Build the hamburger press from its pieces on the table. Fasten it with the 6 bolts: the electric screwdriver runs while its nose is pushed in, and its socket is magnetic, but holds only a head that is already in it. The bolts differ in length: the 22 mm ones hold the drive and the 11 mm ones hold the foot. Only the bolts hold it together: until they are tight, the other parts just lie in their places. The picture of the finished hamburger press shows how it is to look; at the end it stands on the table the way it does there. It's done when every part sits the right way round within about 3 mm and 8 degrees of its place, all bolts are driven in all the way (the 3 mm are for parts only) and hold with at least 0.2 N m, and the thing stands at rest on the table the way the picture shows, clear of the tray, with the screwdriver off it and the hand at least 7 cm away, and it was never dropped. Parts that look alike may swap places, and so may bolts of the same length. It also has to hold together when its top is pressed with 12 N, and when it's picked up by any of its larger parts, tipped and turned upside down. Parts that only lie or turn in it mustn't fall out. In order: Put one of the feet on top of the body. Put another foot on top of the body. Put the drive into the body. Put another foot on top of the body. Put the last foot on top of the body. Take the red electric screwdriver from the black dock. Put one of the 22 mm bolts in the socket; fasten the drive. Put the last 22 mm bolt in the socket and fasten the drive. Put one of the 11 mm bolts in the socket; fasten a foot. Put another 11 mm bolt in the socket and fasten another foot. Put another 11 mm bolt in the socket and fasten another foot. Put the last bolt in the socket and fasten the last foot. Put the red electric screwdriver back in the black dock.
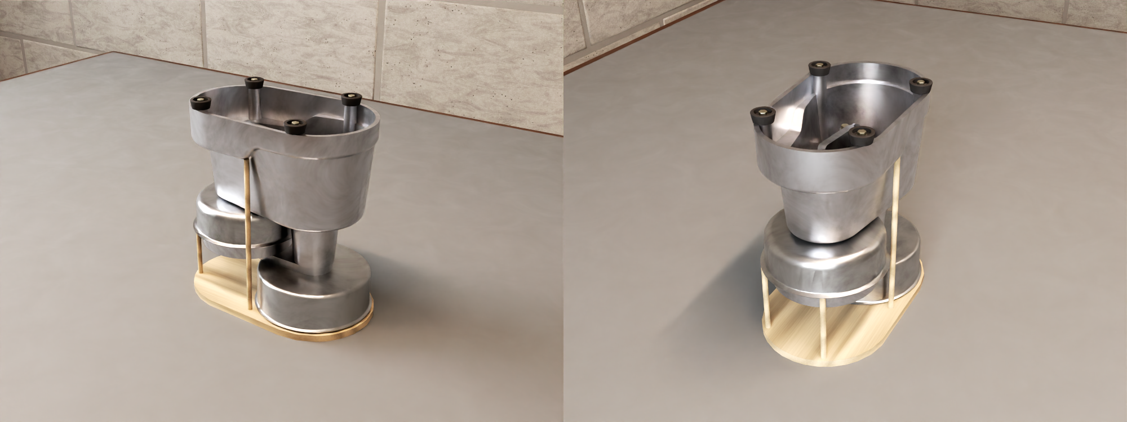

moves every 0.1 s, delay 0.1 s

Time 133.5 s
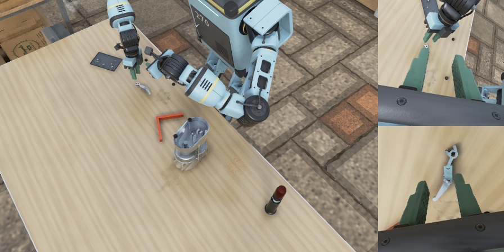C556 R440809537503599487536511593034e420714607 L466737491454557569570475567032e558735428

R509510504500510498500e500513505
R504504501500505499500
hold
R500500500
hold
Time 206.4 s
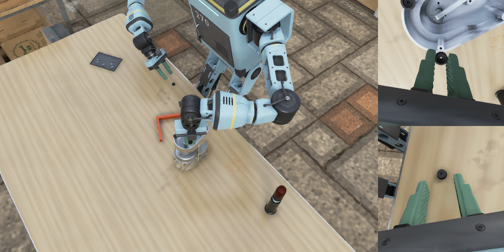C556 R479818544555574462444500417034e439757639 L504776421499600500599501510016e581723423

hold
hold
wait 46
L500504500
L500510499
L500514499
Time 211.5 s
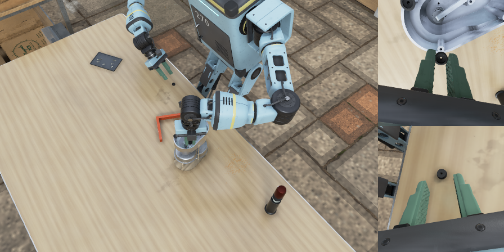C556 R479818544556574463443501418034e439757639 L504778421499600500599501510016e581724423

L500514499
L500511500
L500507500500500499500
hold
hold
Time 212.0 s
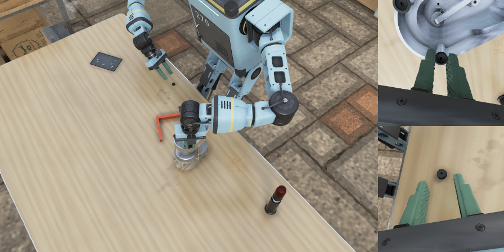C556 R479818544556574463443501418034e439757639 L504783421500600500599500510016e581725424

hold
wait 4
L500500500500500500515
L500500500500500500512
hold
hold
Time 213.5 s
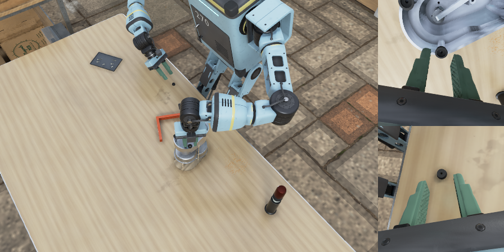C556 R479818544556574463443501418034e439757639 L504778420500600500599500510028e581724423

L500491500
hold
hold
hold
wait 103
R503503498
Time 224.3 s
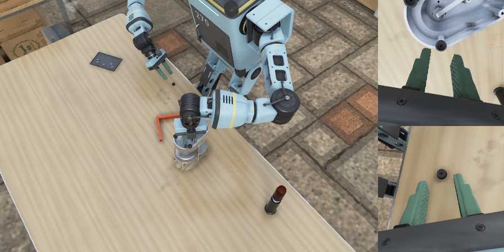C556 R479818544556574463443501418034e439757639 L504773420500600500599500510028e581722423

R507510495499499500500
R511515493
R513517492
R512516493
R509512495
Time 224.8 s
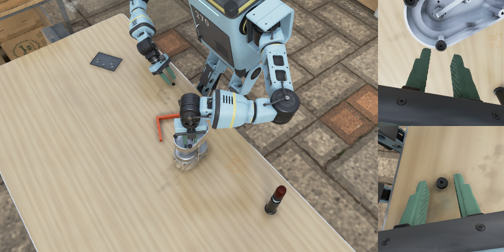C556 R484826541556574463444500417034e441763634 L504773420500600500599500510028e581722423

R506507496
R502503498
R500501500
hold
R500500500500500500466
hold
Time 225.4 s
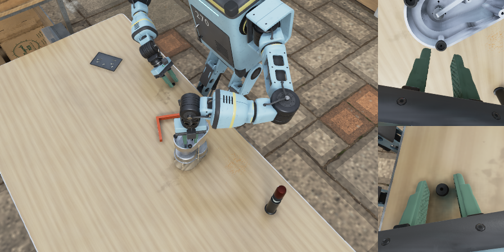C556 R486828540556574462444500417034e442764633 L504773420500600500599500510028e581722423

hold
hold
hold
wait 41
L500500500500500500504
R500494500 L499499502501501501500
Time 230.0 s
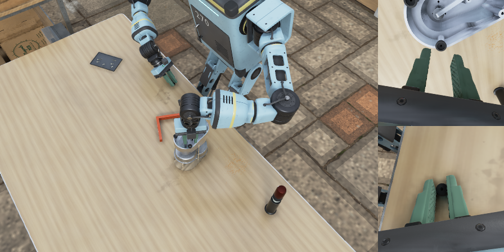C556 R486828540556574462444500417016e442764633 L504773420500600500599500510030e581722423

R500485500e493493501 L497497506502502502500
R499471499501501499500 L493493513504504503500e500496499
R500458499502503497500 L489489521506507505500
R497453494506512492500 L487485527507509507500
R494457488512523484500 L486485531507511508500
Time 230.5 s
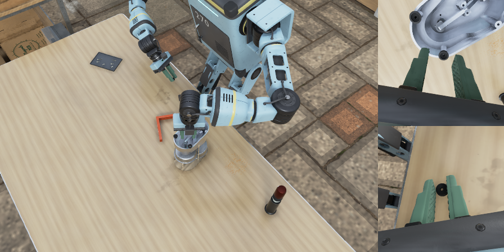C556 R485813539556573461440504420016e437758634 L500769428494600508600506502032e580721423

R492461484516530478500 L484484532508511509500
R491464482518532475500 L484483532508511510500
R491466481520532473500 L484483533508510510500
R491467481520531472500 L484483533507510510500
R490467481521529471500e494493495 L484483532507511511500
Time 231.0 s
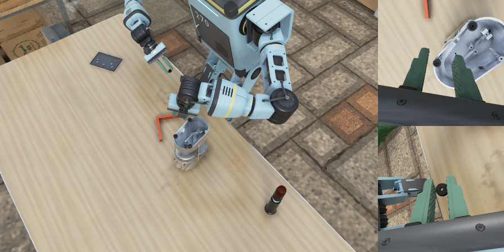C556 R481794531561563451421550465016e436756634 L493761444482596523596522485032e579722423

R490467481521528470500 L485483532507511511500
R491467482522526469500 L485483532506510511500e494499500
R490468483522525468500 L484482531506509512500
R489467482522523467500 L484481531506509512500
R491467481523522466500 L484482531506509512500
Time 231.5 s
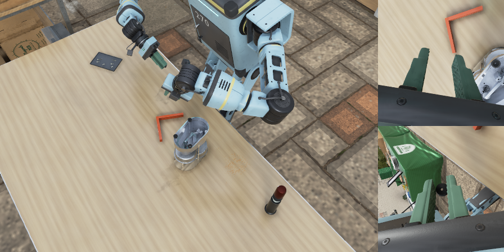C556 R475774520565546439469589534016e432752630 L484750463467585540584546470032e574723423

R490466480523520466500 L484482532505509513500
R490467481523519465500 L484482532505509513500
R490467483523517464500 L484482532504508513500
R490467483524515463500 L484482531504508514500e487503502
R489467483524513463500 L485483530504508514500
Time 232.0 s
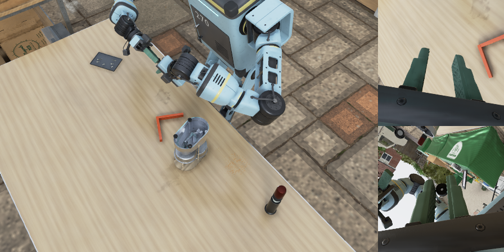C556 R469755510567529432542561567016e428747623 L475740481456572554564567463032e566726424

R490469483523512464500 L486484528504507512500
R492473485520509468500 L488486523503505510500
R493478488515506475500 L491488518502504509500
R495485492510504483500 L495492513502503507500
R498492496506502491500 L497496508501501504500
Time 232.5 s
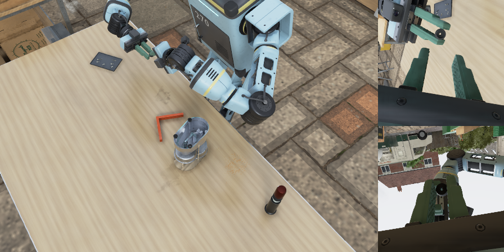C556 R464740502568514428573500568016e426743618 L469733494449559563545580461032e560729426

R499496499502501496500 L498498504
hold
R500500500 L500500500
R500500500500500500500
hold
hold
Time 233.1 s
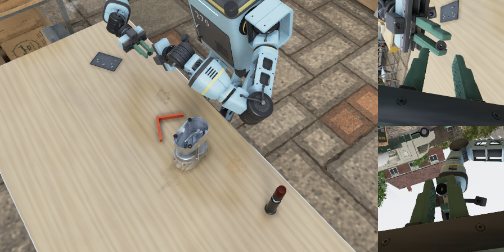C556 R464739502568512427574493567016e426743618 L469732496448557563543582461032e560729426

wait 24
L498502504500500501500
L494507509499498502500
L491510512498497501500
L490510512498498501500
R500500500 L492508509499499501500
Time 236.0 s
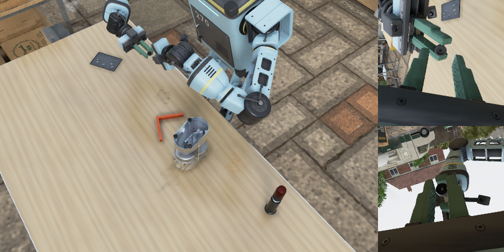C556 R464739502568512427574494567016e426743618 L466735500446558561543582461032e556730427

L494506506
L497503504e497498500
hold
L500500500
L500499499500500500468
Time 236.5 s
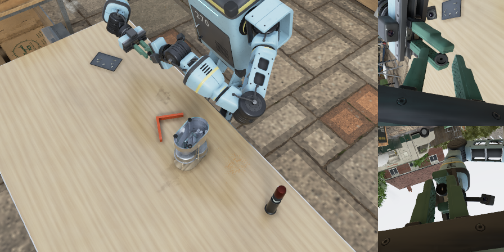C556 R464739502568512427574493567016e426743618 L464737502445558560542582461032e554730427

hold
L500500500
hold
hold
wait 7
R500500499500500500516
